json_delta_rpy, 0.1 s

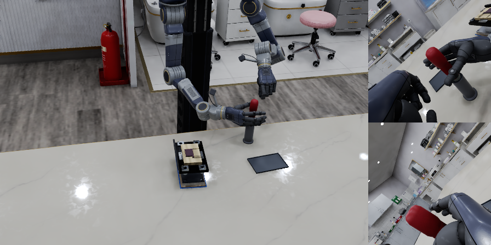R 563 4 165, 8 99 10, 99 -9 9, 96, tips 15 -12 123, 21 101 126, 4 106 125, -12 106 121, -27 102 104. L 490 71 161, 24 -9 -97, -91 32 -26, 5, tips 18 -33 107, 18 -62 108, 6 -43 74, -10 -40 66, -21 -39 59. Base. Camera 1863 -881 1149, -76 32 -57, 37 93 2

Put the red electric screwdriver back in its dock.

{"right": {"position": {"x": -1.1, "y": -14.3, "z": -0.6}}}
